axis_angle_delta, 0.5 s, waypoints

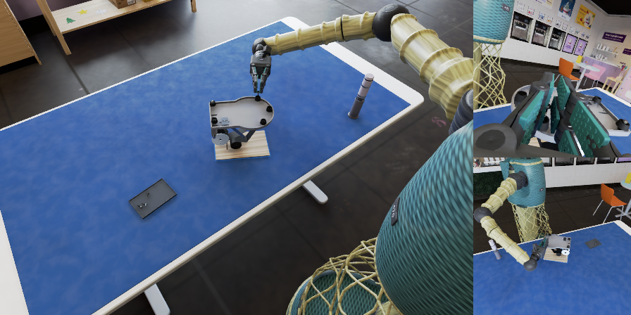R 666 -461 249, -29 96 -2, 96 29 0, 8. Base. Camera 395 410 981, 23 -57 -79, -92 -38 0

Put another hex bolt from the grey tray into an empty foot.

position: 0.1 0.0 -0.9; gripper: 0.0
base: 0.0 0.0 0.0
